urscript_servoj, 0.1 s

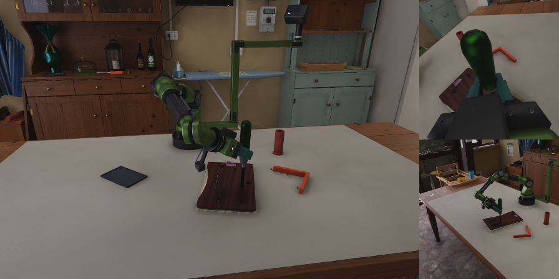R joints 25 64 48 60 -23 111 -146, 471 132 149, -42 75 -51, 88 48 -1, 33. Camera 1257 -93 507, -92 14 -36, 15 99 0
servoj([0.4417, 1.1226, 0.8429, 1.0433, -0.4040, 1.9403, -2.5492])
rq_move(166)

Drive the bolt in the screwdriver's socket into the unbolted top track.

servoj([0.4423, 1.1297, 0.8401, 1.0493, -0.4016, 1.9320, -2.5485])
rq_move(255)
